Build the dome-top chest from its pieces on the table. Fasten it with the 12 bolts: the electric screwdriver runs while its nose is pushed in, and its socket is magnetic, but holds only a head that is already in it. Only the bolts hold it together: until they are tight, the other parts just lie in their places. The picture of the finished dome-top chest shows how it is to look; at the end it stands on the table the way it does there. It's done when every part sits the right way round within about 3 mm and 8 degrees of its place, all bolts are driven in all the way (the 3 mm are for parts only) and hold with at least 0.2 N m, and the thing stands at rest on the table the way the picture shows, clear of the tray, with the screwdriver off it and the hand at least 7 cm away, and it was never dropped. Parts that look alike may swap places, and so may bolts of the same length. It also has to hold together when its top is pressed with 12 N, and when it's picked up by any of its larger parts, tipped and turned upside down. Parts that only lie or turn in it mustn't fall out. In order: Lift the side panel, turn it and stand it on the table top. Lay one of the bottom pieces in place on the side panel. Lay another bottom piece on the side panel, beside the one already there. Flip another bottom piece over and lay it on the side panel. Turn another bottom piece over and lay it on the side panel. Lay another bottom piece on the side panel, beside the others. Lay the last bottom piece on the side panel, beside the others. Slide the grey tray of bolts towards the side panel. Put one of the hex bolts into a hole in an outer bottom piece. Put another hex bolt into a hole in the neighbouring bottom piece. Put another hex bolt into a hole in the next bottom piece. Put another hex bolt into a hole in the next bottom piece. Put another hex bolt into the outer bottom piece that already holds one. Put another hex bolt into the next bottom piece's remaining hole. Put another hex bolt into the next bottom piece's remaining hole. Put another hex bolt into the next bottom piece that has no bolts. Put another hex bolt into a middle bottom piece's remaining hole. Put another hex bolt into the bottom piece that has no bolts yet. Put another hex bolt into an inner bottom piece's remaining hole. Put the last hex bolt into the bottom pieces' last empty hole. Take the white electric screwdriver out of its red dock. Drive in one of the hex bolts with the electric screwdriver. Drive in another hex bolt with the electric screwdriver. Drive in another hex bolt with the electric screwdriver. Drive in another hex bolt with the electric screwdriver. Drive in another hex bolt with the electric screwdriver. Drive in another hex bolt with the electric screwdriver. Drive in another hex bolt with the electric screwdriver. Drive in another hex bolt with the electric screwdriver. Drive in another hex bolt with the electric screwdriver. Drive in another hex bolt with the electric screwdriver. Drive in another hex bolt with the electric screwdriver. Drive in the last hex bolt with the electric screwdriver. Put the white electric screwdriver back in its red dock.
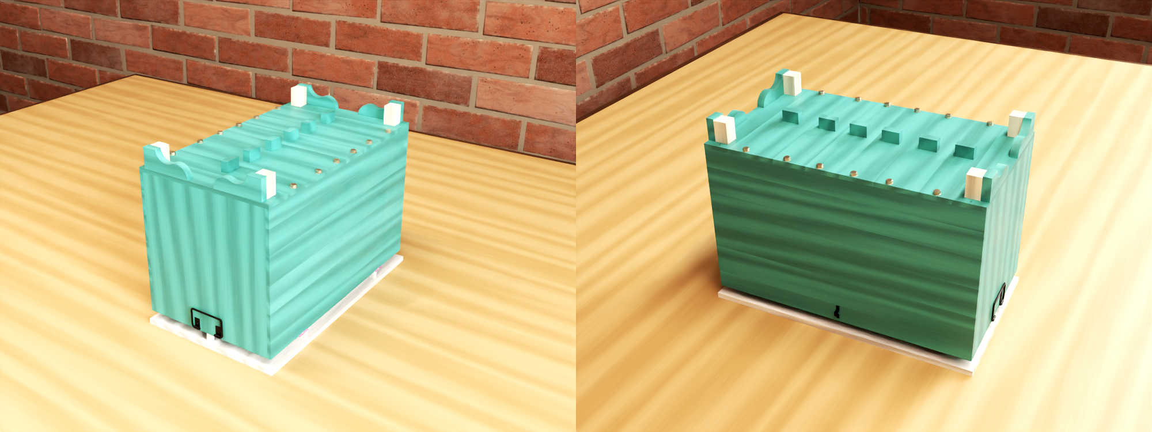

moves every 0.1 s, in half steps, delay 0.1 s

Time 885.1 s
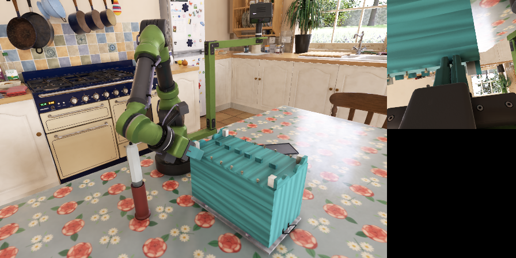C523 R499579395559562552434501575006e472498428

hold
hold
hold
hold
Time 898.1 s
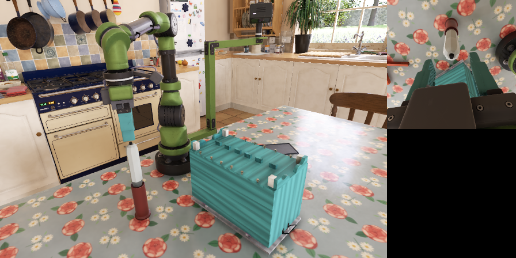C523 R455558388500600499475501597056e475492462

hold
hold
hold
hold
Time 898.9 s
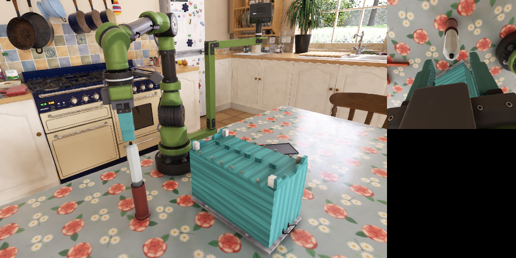C523 R455558388500600499475501597056e475492462

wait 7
R500510500500496500500
R500522500500492500500
R500530500500488500500
R501536498500486500500
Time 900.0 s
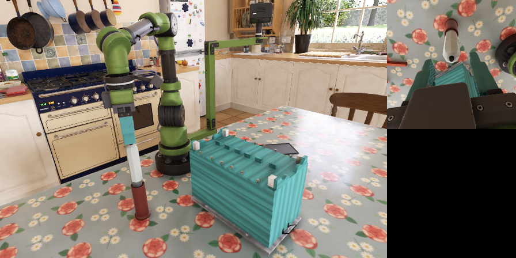C523 R455561387500600499471501596056e475492462

R500546500500490500500
R500554500
R500558500
R501556498
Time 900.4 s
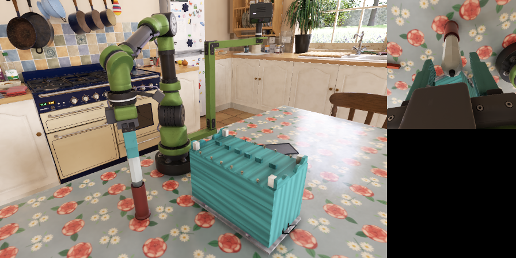C523 R455572387500600499466501594056e475492460

R501548498
R500536500
R500524500
R500514500
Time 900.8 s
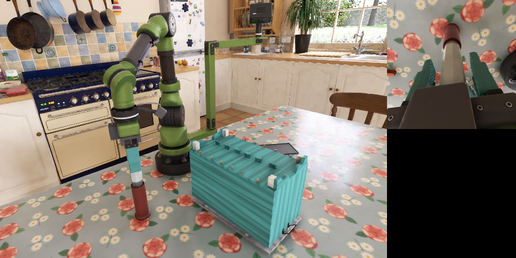C523 R455581387500600500466501594056e474492456

R500508500
R500506500
hold
hold
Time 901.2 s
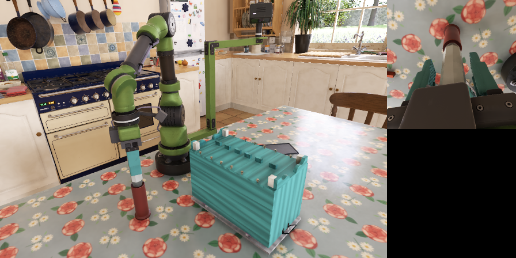C523 R455583387500600499466501594056e474492455

R500498500500500500460
R500498500500500500460
R500500500500500500460
R500500500500500500460
R500500500500500500466
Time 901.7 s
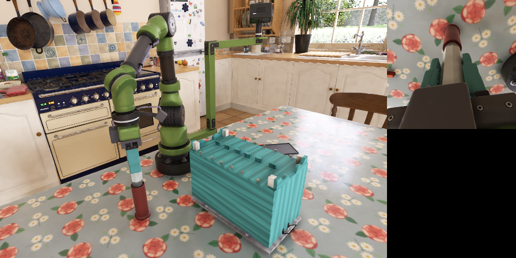C523 R455583387500600500466500594032e474492455

hold
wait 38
R500496497
R500480497
R500456497
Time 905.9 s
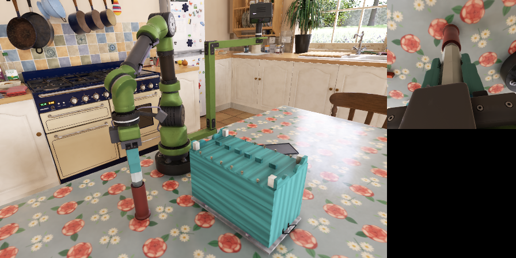C523 R455583387500600500466500594032e474492456

R500432500
R500414500
R500404500
R500400500
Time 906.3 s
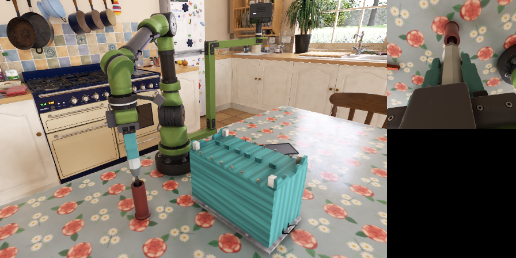C523 R455570387500600499466501594032e475492460

R503400500
R513404499500498500500
R535412503500492500500
R555422506498488499500
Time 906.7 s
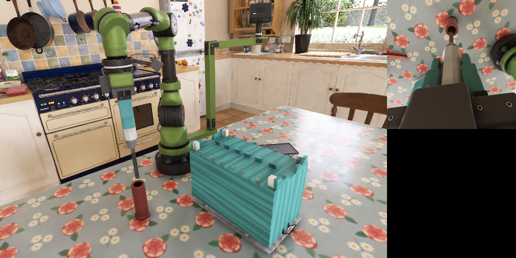C523 R456549387500600499465501594032e475492463

R572436506496486499500
R583448509496484499500
R591456512497482498500
R591462515498480499500
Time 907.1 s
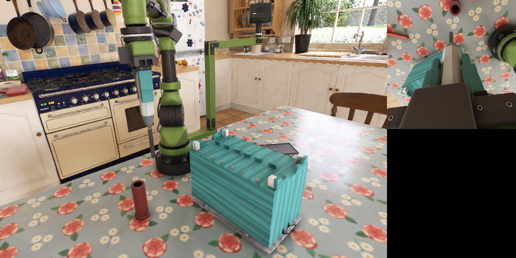C523 R470535389501600497456503590032e476493467

R593468516498478499500
R593476516498478499500e506500505
R587494517500478500500
R573510516502480501500
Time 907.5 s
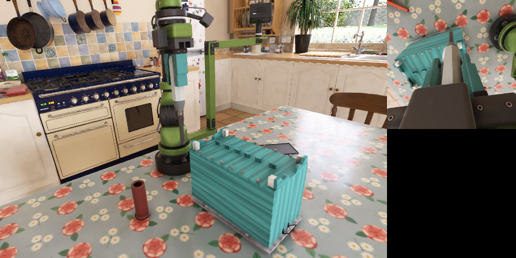C523 R490528393502600496442504582032e476493468

R545526510506484502500
R516530505506490502500
R502520501
R497506500
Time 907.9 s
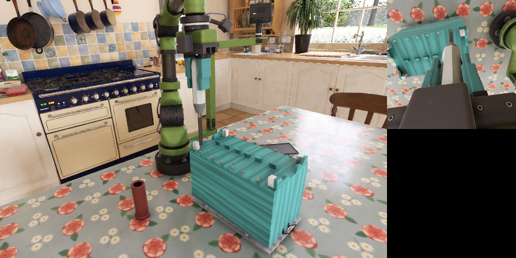C523 R501533395501600499433501574032e476493467

hold
R500498500
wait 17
R498500499
R497508500
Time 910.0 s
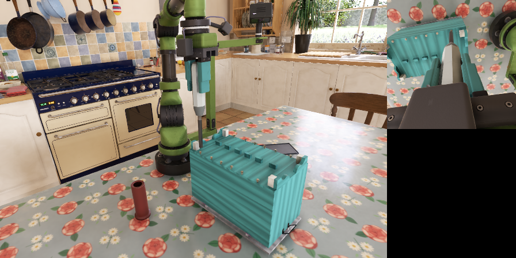C523 R500534396501600499433501574032e476493468

R496514499
R498512499
R500510500
R500506500
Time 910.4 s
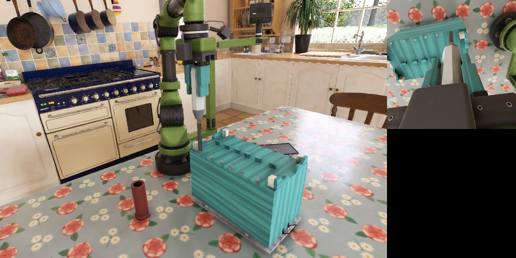C523 R500536395501600500433501574032e476493468

R500504500
R500504500
R500506500
R500510500
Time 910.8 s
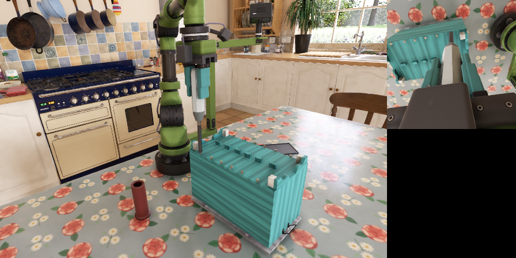C523 R500537395501600499433501574032e476493469

R500512500
R499510502
R500510500
hold
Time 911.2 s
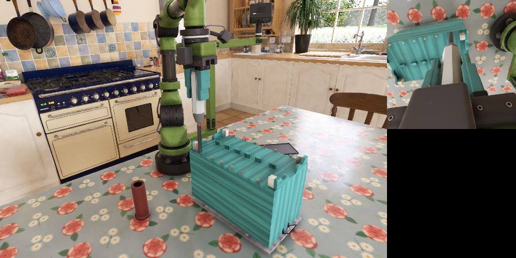C523 R500538395501600500433501574032e476493469

R500508500
hold
hold
hold
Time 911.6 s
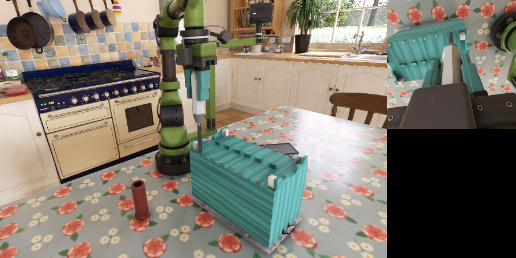C523 R500539395501600499433501574032e476493469

R500508500
hold
hold
R500508500
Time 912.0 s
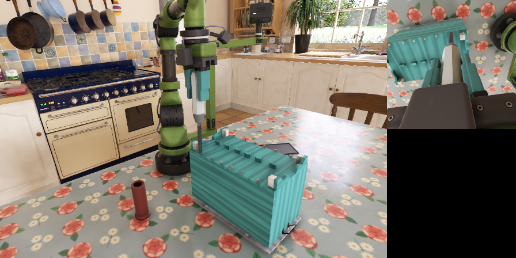C523 R500539395501600499433501574032e476493469

hold
hold
R500508500
hold
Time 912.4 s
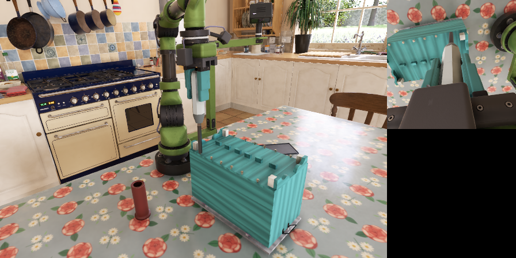C523 R500539395501600499433501574032e476493469

hold
hold
R500508500
hold
